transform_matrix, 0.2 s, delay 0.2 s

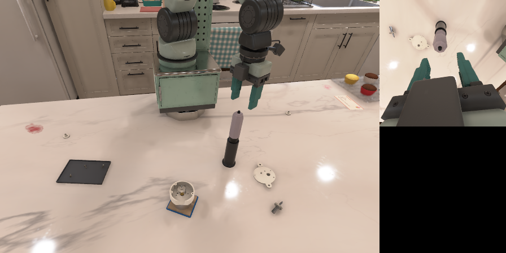R 351 113 261, 0 1 -100, -89 -46 0, 55. Camera 847 -150 596, -76 16 -63, 19 98 2
matrix: 0.464 -0.886 -0.004 0.351 -0.886 -0.464 0.015 0.113 -0.015 -0.004 -1.000 0.261; gripper: 0.055

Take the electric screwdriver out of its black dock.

matrix: 0.485 -0.875 0.000 0.362 -0.875 -0.485 -0.002 0.101 0.002 0.001 -1.000 0.250
